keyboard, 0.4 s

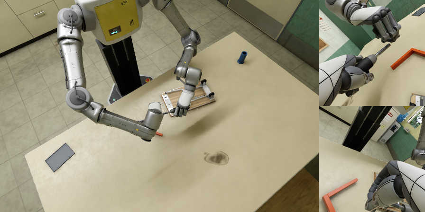R -72 1001 472, 7 100 0, -6 0 100, 0, tips 19 45 123, 19 57 124, 7 47 74, -11 45 65. L 77 1025 501, -4 96 -26, 41 25 88, 0, tips 25 -81 121, 25 -85 104, 6 -56 89, -13 -44 80. Base. Camera 1894, -4 88 47, 100 5 0

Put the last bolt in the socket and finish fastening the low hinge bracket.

-
